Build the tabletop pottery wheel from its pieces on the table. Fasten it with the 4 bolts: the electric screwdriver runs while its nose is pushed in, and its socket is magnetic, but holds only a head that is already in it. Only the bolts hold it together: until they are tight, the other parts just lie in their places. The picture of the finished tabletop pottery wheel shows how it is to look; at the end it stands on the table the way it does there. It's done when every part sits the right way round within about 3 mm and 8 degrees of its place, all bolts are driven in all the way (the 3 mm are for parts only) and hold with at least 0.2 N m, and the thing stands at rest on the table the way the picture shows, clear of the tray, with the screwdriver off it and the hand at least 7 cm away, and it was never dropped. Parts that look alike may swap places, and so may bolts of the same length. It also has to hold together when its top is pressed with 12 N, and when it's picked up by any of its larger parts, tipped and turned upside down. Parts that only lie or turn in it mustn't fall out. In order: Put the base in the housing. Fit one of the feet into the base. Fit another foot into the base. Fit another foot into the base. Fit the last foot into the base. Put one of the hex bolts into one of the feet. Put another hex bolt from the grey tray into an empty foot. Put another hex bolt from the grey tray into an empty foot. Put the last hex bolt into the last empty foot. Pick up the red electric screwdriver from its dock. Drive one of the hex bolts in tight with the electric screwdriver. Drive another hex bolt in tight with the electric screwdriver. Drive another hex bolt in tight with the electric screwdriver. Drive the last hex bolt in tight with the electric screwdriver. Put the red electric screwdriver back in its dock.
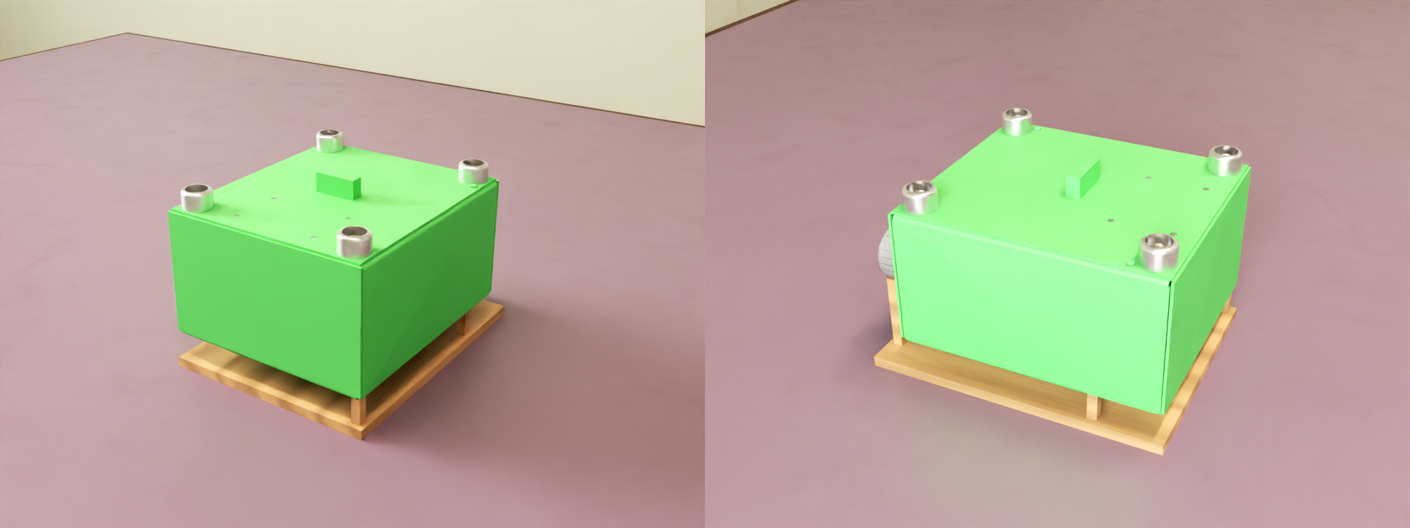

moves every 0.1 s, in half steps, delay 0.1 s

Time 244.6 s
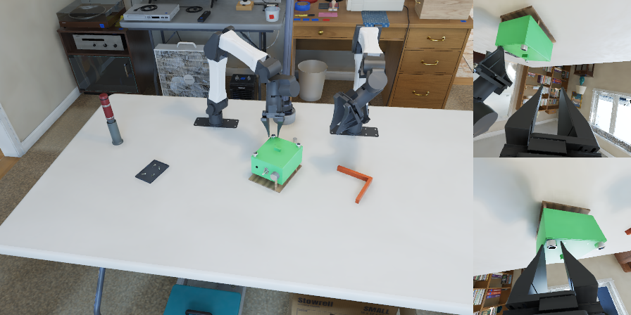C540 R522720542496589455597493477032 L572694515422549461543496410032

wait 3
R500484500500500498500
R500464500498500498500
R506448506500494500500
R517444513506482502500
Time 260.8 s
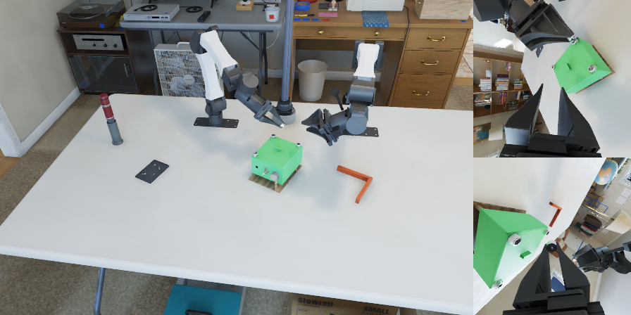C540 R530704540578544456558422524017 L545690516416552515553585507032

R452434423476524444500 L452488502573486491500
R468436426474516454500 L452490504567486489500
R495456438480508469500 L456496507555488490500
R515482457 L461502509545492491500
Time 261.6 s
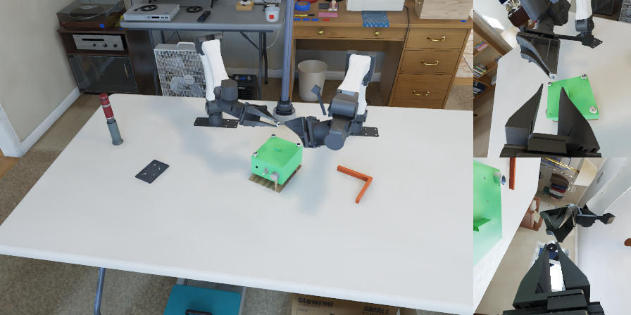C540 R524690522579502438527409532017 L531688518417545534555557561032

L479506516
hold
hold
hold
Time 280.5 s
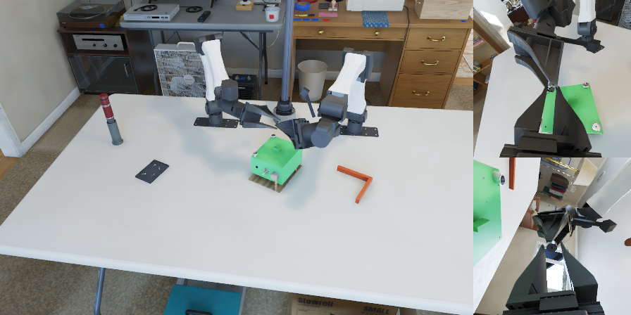C540 R524690521578502438527409532032 L524691522417544534555553565017

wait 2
R495502508
R482504521
R456512531502504504479 L503500492498500500500
R424520532507514512500 L516508477496500494500
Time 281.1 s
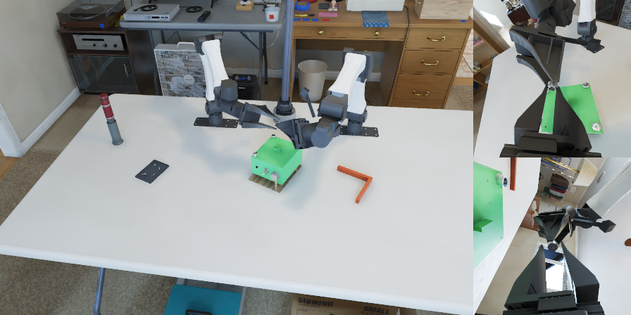C540 R522691523578502438527409531032 L524691522417544534555553565017

R401526521511526519500 L520516468487502485500
R388530504516536527500 L515528463474508470500
R383536493518540531500 L507534465461512459500
R377544489525542534500 L503538464450512452500
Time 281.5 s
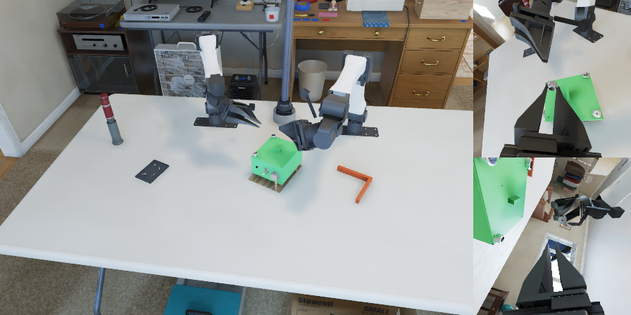C540 R506694525567514427542412521011 L526693518423556532562553558017

R375540489527540534500 L500536468446512450500
R373534489527536534500 L496536472444512450500
R373532489528532532500 L496534468444510452500
R373534491530528532500 L495534464440508452500
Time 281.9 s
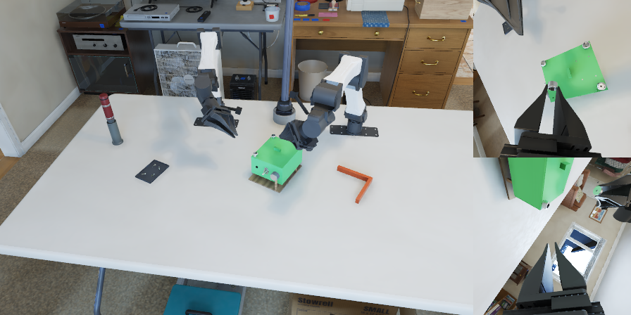C540 R485704523544539419561421494011 L526699512445582513580548537017

R375538493532526532500 L495528462438508454500
R374544499536524529500 L497520466439506456500
R372548504540522527500 L495516466437506459500
R370548504542518525500 L495514466435506461500
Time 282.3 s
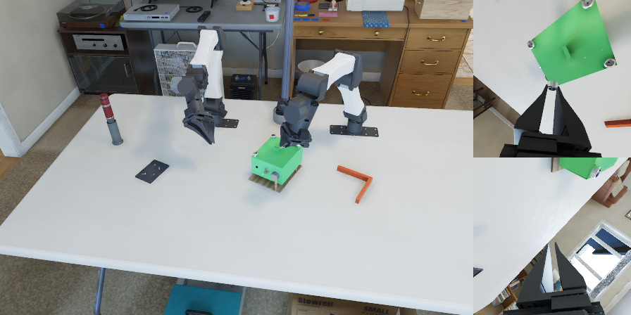C540 R464710522522561424571437471011 L526704507469594485592533519017

R370546508544516525500 L494512470437504463500
R369546514544512523500 L494512476445504466500
R369548520546510519500 L493516481456502471500
R369550522547508517500 L495532486468502476500
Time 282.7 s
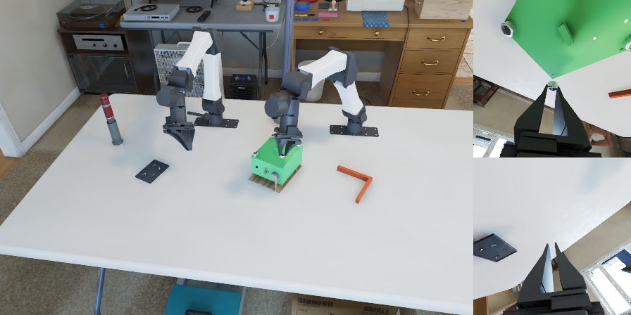C540 R442718524506580440576457451011 L525709502491589455599515509017

R369550524549506512500 L495540490478502480500
R374550525551504508500 L495540492489502485500
R378550529552500504500 L496532494497502490500
R384552531552498500500
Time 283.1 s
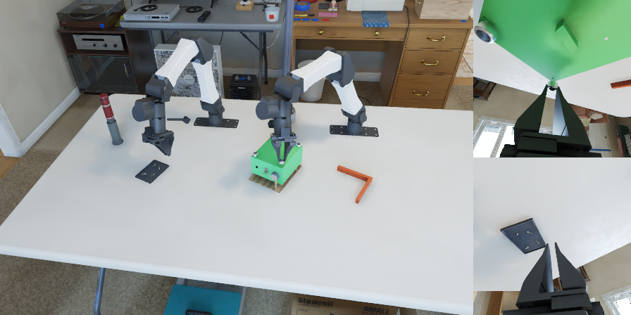C540 R418727528498595469576481438011 L525714500500583445600506508017

R400554532550496496500 L498522498
R424562530543498491500
R452564524533498487500 L498510498
R479558516523498488500 L498510498500500498500
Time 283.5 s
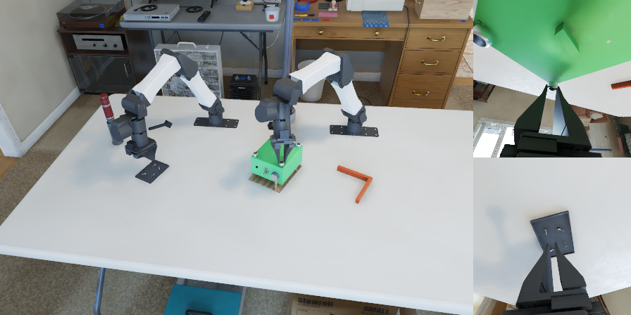C540 R405735532501600491577494436011 L525715500500584445600504507017

R493542509
R494524504506500496500
hold
R496508500502500500500
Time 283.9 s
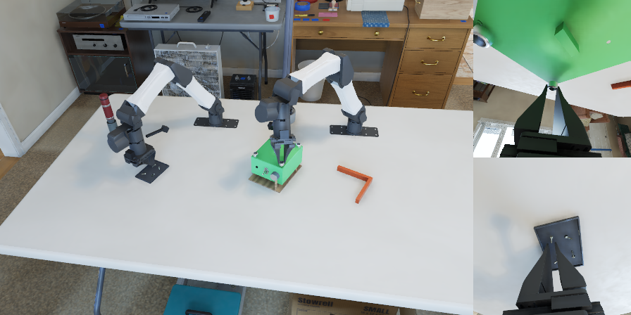C540 R404741533505600498577495436011 L525716500500584445600504507017

R496506500
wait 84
R498510502502504500500 L500508496500498498500
R500518502502510498500 L502504494498496500500
R502528502502514498500 L500502494498494502500
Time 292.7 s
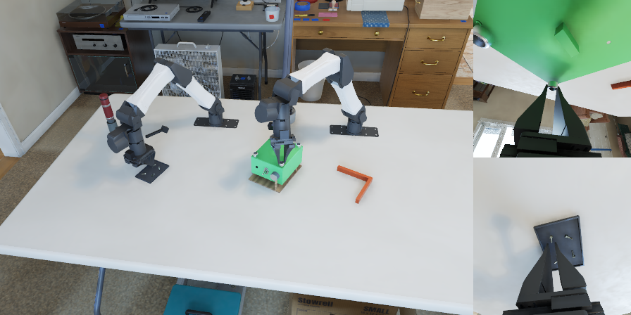C540 R404741533505600498576495435011 L525716500501584445600504508017

R502532504502514498500 L500504494498492502500
R502532504 L500508494
R500528504 L500510496500496498500
R500524504504502496489 L500514496502498498500
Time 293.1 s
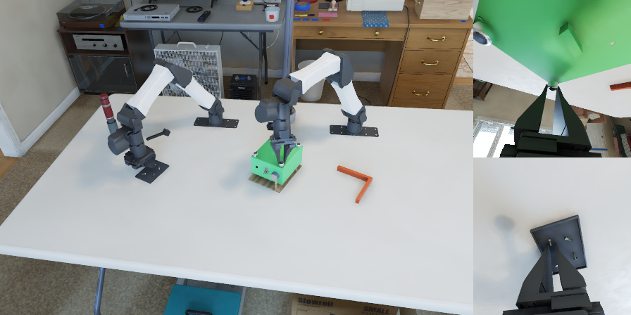C540 R404744532505600497572495431011 L525716500501583445599506510017

L500516494
hold
hold
L498508496502500498500
hold
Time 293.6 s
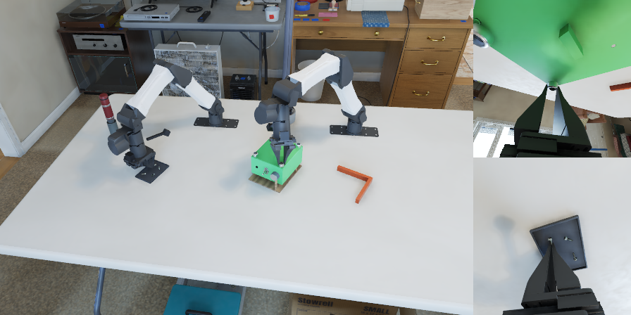C540 R404744532505600497572495431002 L525717500502584445599505511017

hold
L500508498
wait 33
L500500500500502500500
L498490502500504502500
L498486502500506502500
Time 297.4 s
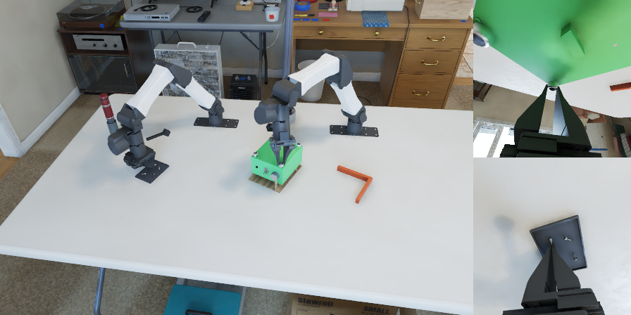C540 R404744532505600497572495431002 L525717500502584445599505510017

L498484502500506502500
L498494500500504500500
L498506498502502498500
L498512496
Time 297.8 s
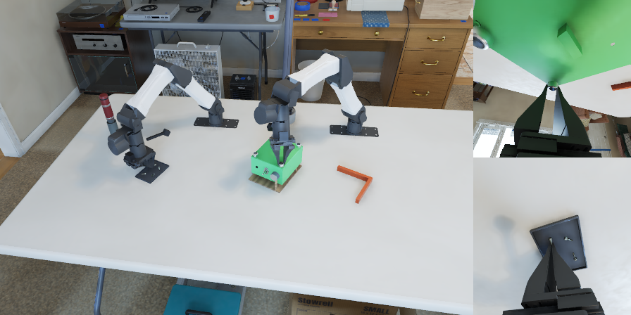C540 R404744532505600497572495431002 L525717500501584446600504508017

L496512498502502498500
hold
hold
hold
hold
L498512498
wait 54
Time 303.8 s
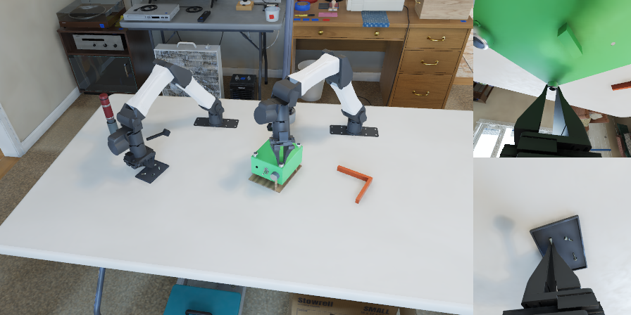C540 R404744532505600497572494431002 L525717500501584446600504508017

hold
hold
hold
hold
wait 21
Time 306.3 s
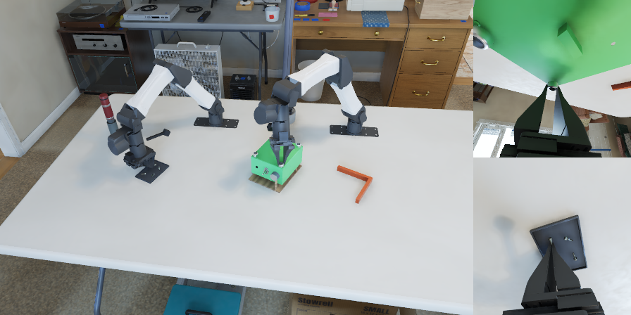C540 R404744532506600497573494432002 L525717500501584446600504508017

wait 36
L498510498502502498515
R500512500502502500500 L498506498
R502500494500500502500 L496500500500500500500
R503478490498500502500 L496496500
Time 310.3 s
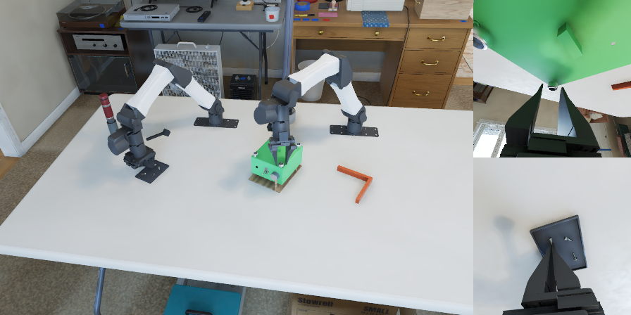C540 R405744532505600497572495431002 L525717500501584446600504508032

R509454487496500500500
R531430486492504497500
R559414484487510491500
R582410476483516485500 L500488498
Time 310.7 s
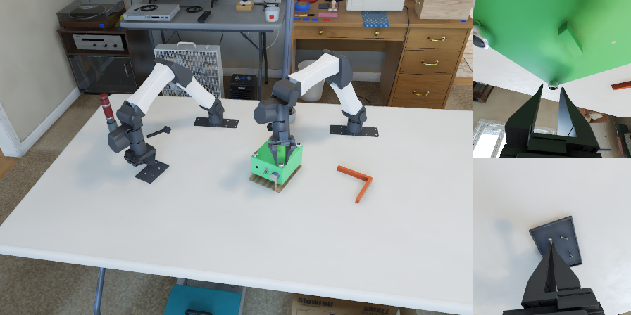C540 R408739532508600497571493430002 L525716500501584446600504508032

R600418470481520481500 L500474498502502498488
R614432475484520475500 L502450506502516502500
R627440482490520471500 L505432516500536506500
R629444488493520466500 L510430529501554508500
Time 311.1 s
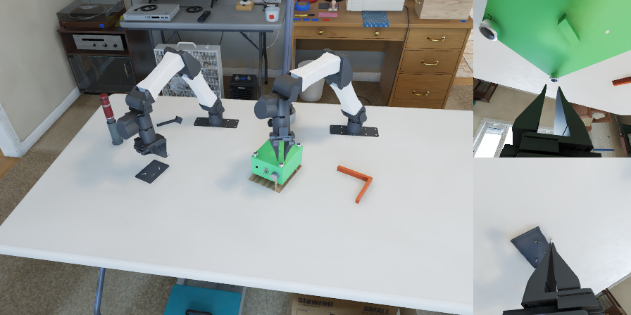C540 R424726527518597485562477425002 L525711500498584446600504503020

R628444490495520466500 L511426537495566512500
R626444493497518466500 L511432541491572513500
R628442494497516466500 L509438539485574513500
R628444494501516466500 L509446539481572511500
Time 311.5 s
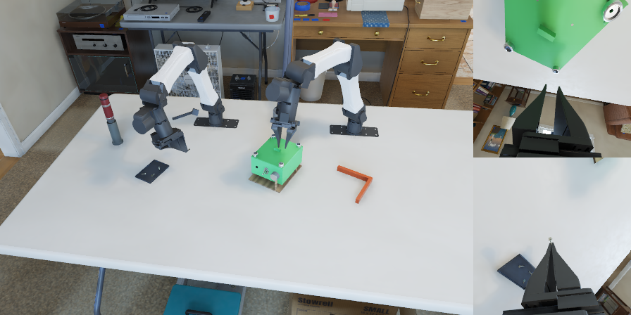C540 R445718524534592480547465419002 L526701506474582450593509465020

R628444494503516464500 L509450541477572510500
R622444491505514464500 L511452541471570510500
R618442489507512463500 L511452539467568511500
R620440489509510463500 L513452537463568513500
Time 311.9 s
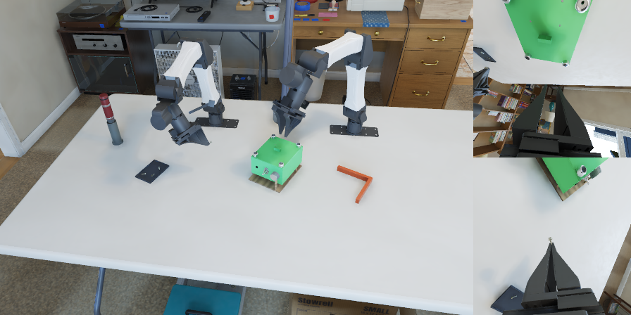C540 R465709522550584478532459415002 L527693513449574456570506429020

R624438491513510463500 L511452535461566513500
R624440491515508463500 L509454533457562513500
R622442489517506463500 L505458534457556511500
R620444489521504462500 L496468530463546511500
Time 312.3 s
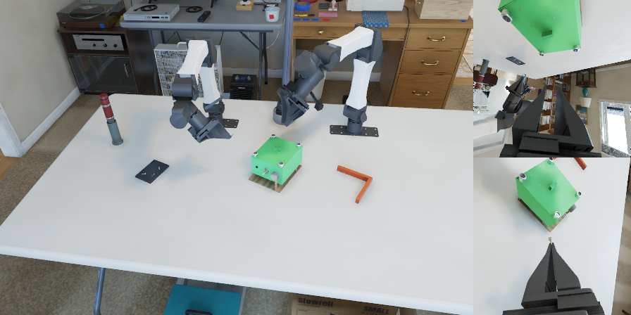C540 R486700521566573482518461410002 L528685519429560464539490408020

R620446491525502462500 L490478525469538510500
R620446491529500464500 L479496516477530508500
R618450491530498466500 L471512508482524503500
R608468492528498474500 L468518502
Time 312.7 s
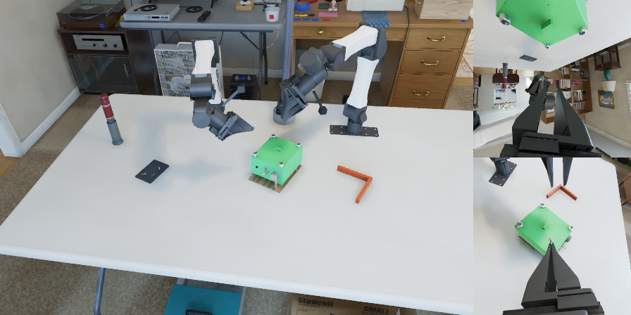C540 R505691520580560492510473404002 L526683522420552470520476405020

R592490495525498480500 L470518498494506502500
R570502497
R550506502504498496500 L488518497
R530508504 L494514498502500498500
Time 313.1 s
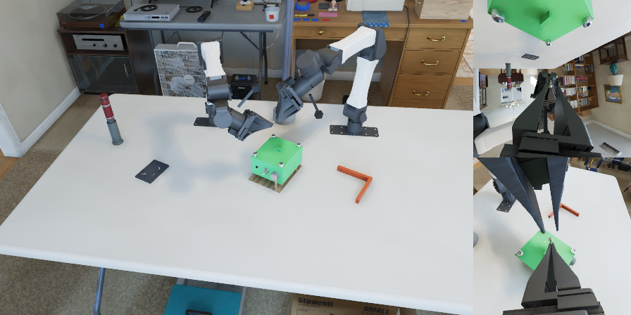C540 R520689519585552499509483402002 L523684522418549471517472405020

hold
hold
hold
R502504504
hold
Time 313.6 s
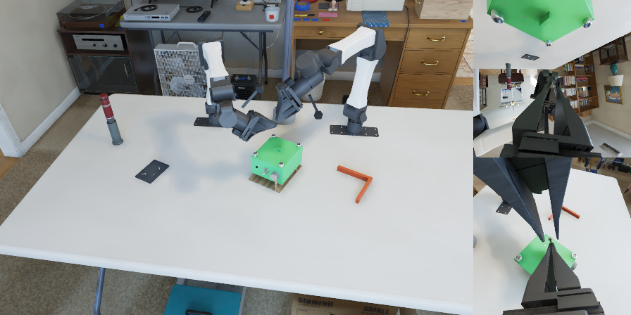C540 R522689519586552499509483402002 L522684522418549471517472405020

hold
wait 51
L496508498504496500500
L496508498506494500500
L496506498508494499500
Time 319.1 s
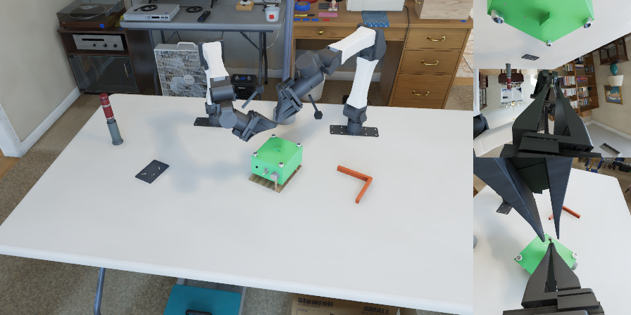C540 R522689520586552499509483402002 L522685522418549471517473405020

hold
hold
L498498500500500500487
hold
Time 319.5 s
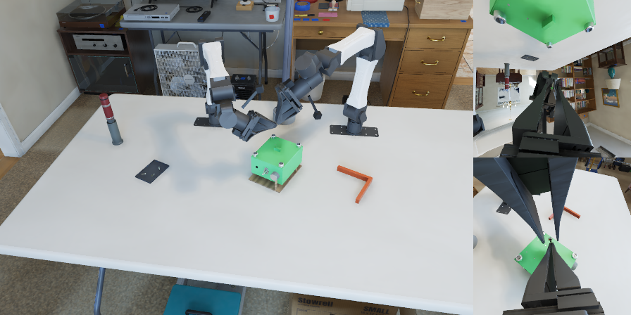C540 R522689520586552499509483402002 L522686522419550471519476405020

hold
L498498498500500500497
hold
hold
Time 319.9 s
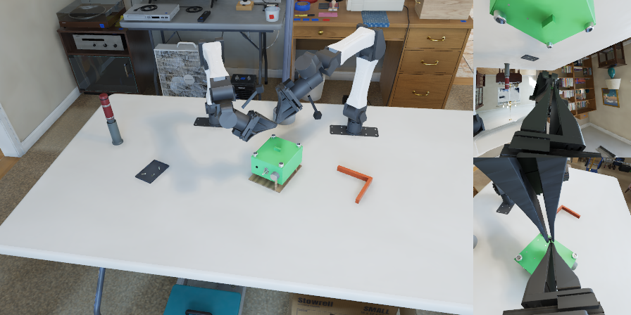C540 R522689520586552499509483402002 L522686522419550471519476405006

L496496500500500500506
hold
hold
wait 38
L498496498500500500515
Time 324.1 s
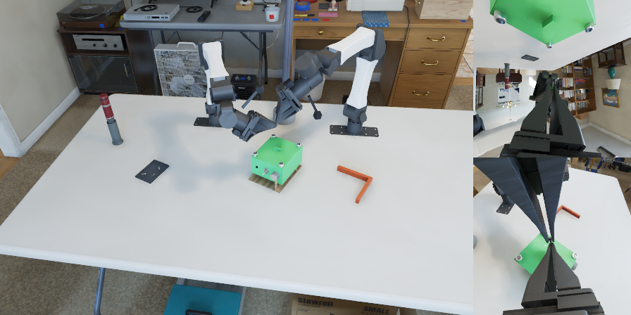C540 R522689520586552499509483402002 L522686522419550471519476405006

L498496498500500500514
L498498500
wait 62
L500494500
L502488502500498502500
L502484504500496504500
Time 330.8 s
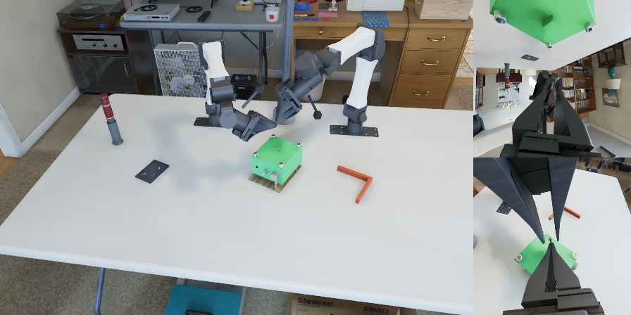C540 R522689520586552499509483402002 L522685522419550471519476405020

hold
L502482502
L502484502498500504487
hold
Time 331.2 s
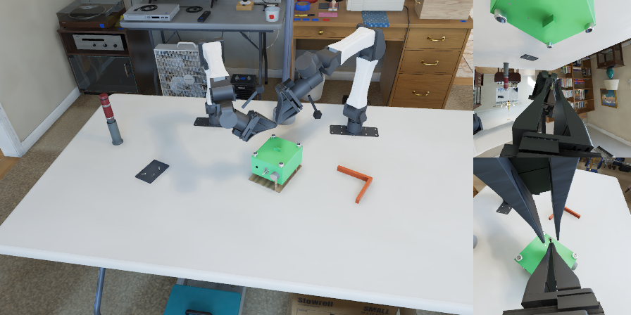C540 R522689520586552499509483402002 L522685522419550470520477405020

hold
L500486504498500504497
hold
hold
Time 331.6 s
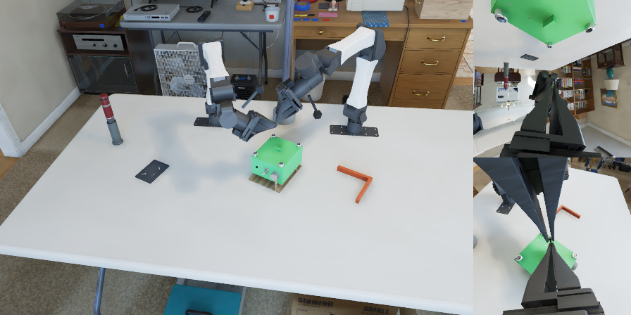C540 R522689520586552499509483402002 L522685522419550471520477405006

L500486502498500504506
hold
hold
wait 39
L500488502498500502514
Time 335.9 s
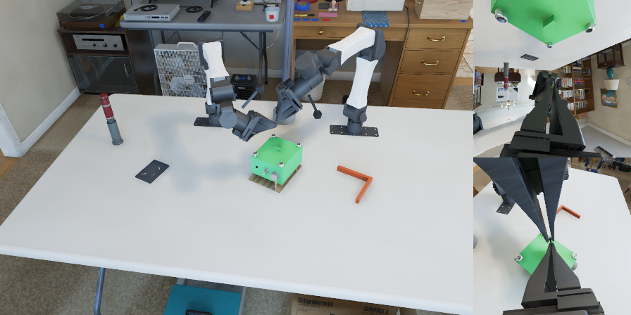C540 R522689520586552499509483402002 L522685522419550471520477405006

L500492500
L498498498500500500500
hold
hold
L498498498
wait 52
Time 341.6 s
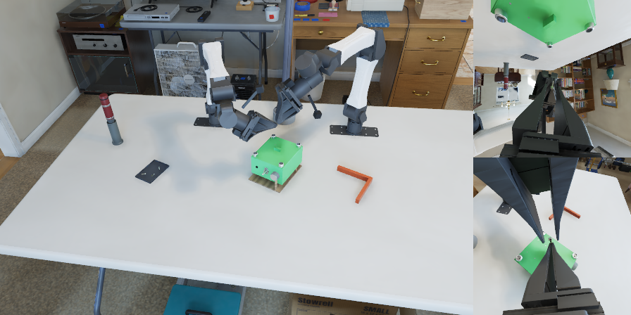C540 R522689520586552500509483402002 L523685522419550470520477405020

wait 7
L500496500500500502500
L500490500500498502500
L500488502500496504500
L502488500
hold
L502486502498500504487
hold
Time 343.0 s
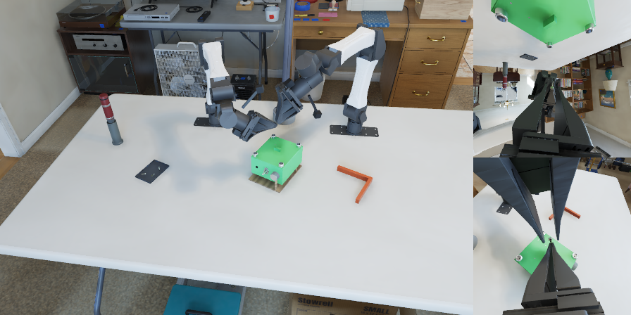C540 R522689520586552499509483402002 L523685522419550470522478405020

hold
L500488504498500502497
hold
hold
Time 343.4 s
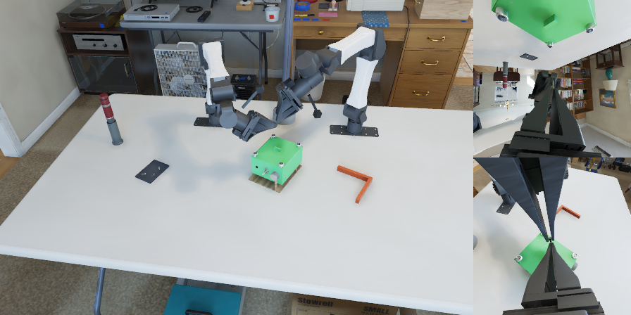C540 R522689520586552499509483402002 L523685522419550470521478405006

L502488502498500502506
hold
L502488502
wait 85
L502488502
hold
hold
hold
hold
hold
hold
hold
R502500502500500500514
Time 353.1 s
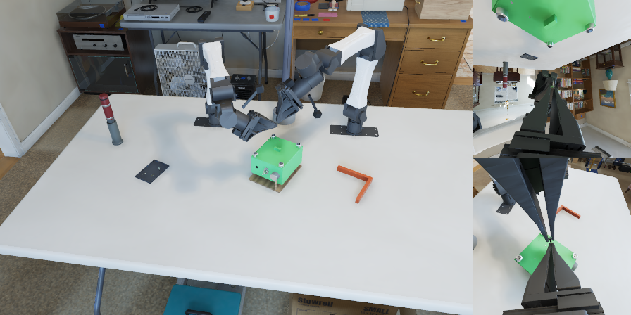C540 R522689520586552499509483402002 L523685522419550470521478405006

R500500500500500500513 L500490500
R496500498 L500494500500500500500
L498496500
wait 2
R498498500
R486492499
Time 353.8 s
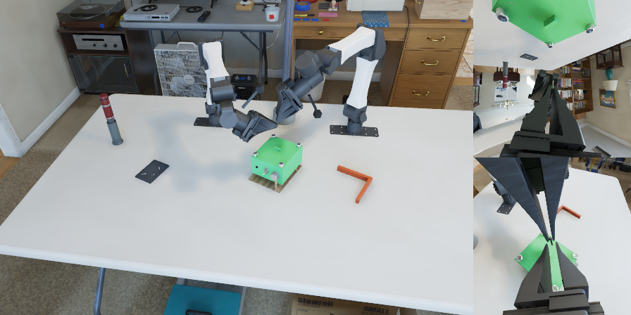C540 R522689520586552499509483402015 L523685522419550470521478405006

R470482498500502498500
R435478495494506504500 L508484501
R403482495489510511500 L520472504498502498500
R382500501488514521500 L537492509501508482500
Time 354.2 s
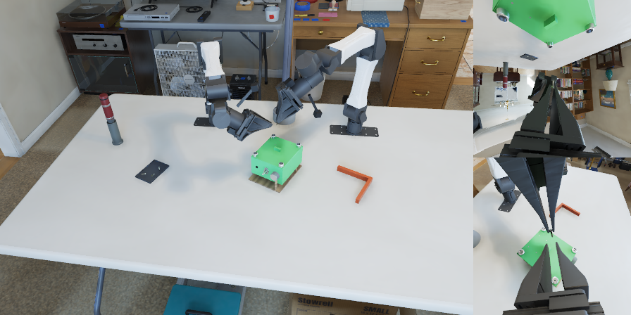C540 R515688519585553497508483402015 L523685522419551470521478405006

R376520507488516527500 L553528510503516462500
R380532509488516531500 L563564511508522447500
R382542511490516531500 L565590511512528441500
R382554509494516533500 L561600511516530443500
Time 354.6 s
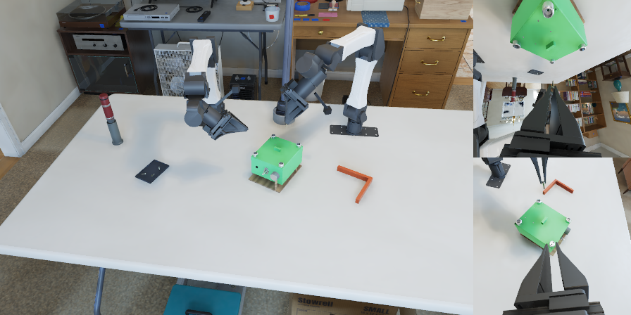C540 R495692519575565486501477403015 L532691524430568479508477403006

R380566507500516532500 L555596512516530447500
R376564503500516532500 L539580511515524459500
R373554497497514534500 L525562508514518469500
R371552496497512534500 L514546501510510479500
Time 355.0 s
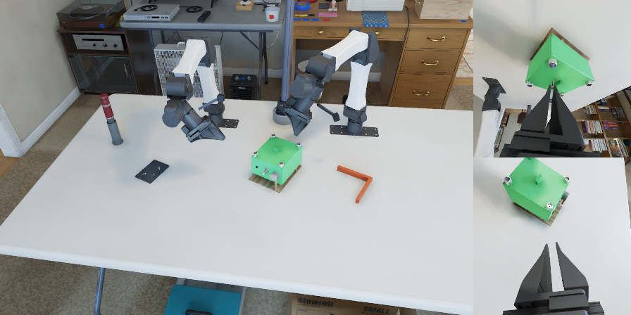C540 R472702518557578476496473404015 L541708527453588497485489402006

R370556500501512534500 L506536496509504485500
R366558500504512532500 L502524494
R359554498504512532500 L502512494502500494500
R359552498506512532500 L502504494
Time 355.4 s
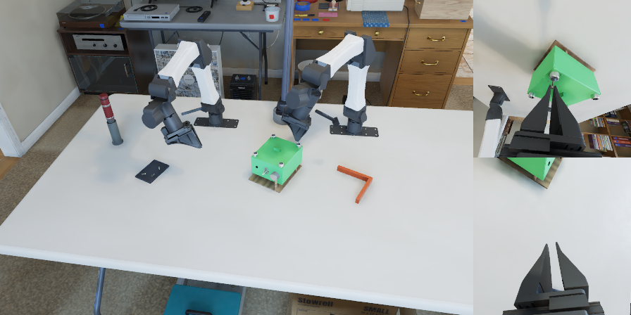C540 R453711519542587474494474404015 L541713527458591502483494402006

R360552502509510533500
R362556506510510531500 L502504496
R364560508512510531500
R371560512516510527500
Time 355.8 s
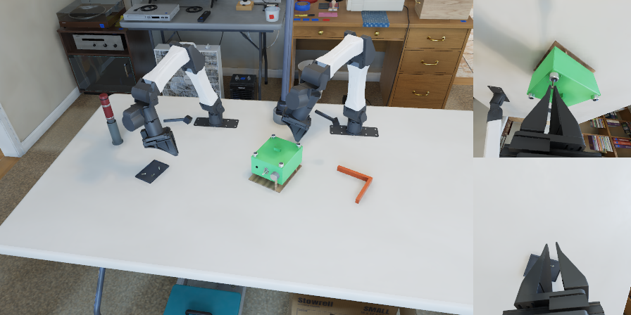C540 R430719519524594476492478403015 L541713527458591502483494402006

R375558513518510527500
R375558513520508525500
R377560513522508522500 L500504496
R392562510521506516500
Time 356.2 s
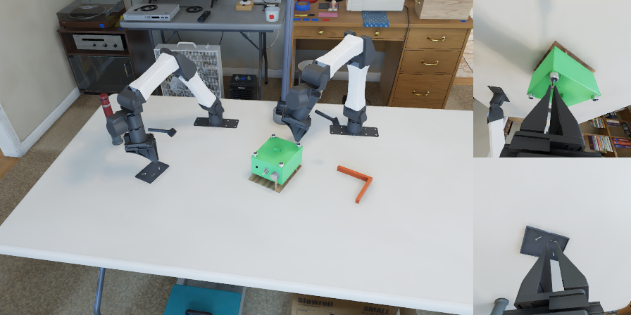C540 R410729521508599486490487401015 L541713527458591502483494402006

R418564508521504508500
R452560508516502501500
R476554504514502497500
R490538505510502495500 L502504498
